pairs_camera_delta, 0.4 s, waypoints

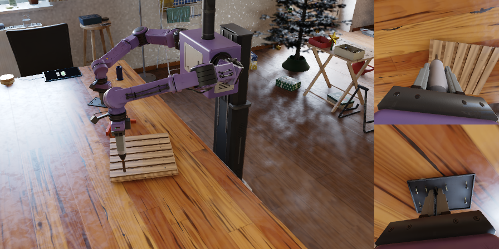R -476 -131 2093, 0 86 52, -98 -11 17, 9. L -264 81 1451, 0 86 52, -12 -51 85, 37. Base. Camera 987, 0 -86 -52

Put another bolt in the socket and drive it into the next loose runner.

R: position x=+0 y=+2 z=+1 rotation rx=+0.0 ry=+0.4 rz=+0.3 grip=-9 | L: position x=+0 y=+4 z=+2 rotation rx=+0.3 ry=+0.2 rz=-0.2 grip=-9 | base forward=+0 left=+0 turn_left=+0.0
